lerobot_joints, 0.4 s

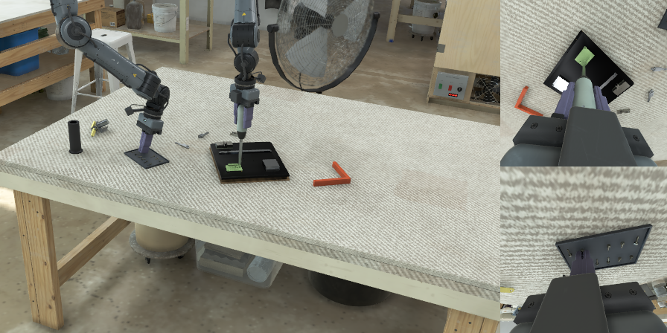R joints 18 4 -77 55 -40 -67 22, 232 -47 779, -1 -29 -96, 100 -3 0, 2. L joints 73 10 -125 55 -50 7 52, 539 146 946, 0 -1 -100, -100 0 0, 35. Torso joints 682. Base. Camera 1841 -1016 1663, -65 61 -45, 66 75 6
{"right_j1.pos": 18.0, "right_j2.pos": 3.9, "right_j3.pos": -77.4, "right_j4.pos": 55.1, "right_j5.pos": -40.2, "right_j6.pos": -67.4, "right_j7.pos": 21.6, "right_grip.pos": 2, "left_j1.pos": 73.3, "left_j2.pos": 10.1, "left_j3.pos": -124.9, "left_j4.pos": 54.6, "left_j5.pos": -49.6, "left_j6.pos": 6.7, "left_j7.pos": 52.2, "left_grip.pos": 37, "t1.pos": 681.9, "forward.pos": 0.0, "left.pos": 0.0, "turn_left.pos": 0.0}

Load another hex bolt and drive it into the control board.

{"right_j1.pos": 18.0, "right_j2.pos": 3.9, "right_j3.pos": -77.6, "right_j4.pos": 54.8, "right_j5.pos": -40.0, "right_j6.pos": -67.3, "right_j7.pos": 21.5, "right_grip.pos": 0, "left_j1.pos": 72.9, "left_j2.pos": 9.9, "left_j3.pos": -125.0, "left_j4.pos": 54.1, "left_j5.pos": -49.3, "left_j6.pos": 6.5, "left_j7.pos": 52.2, "left_grip.pos": 0, "t1.pos": 681.4, "forward.pos": 0.0, "left.pos": 0.0, "turn_left.pos": 0.0}
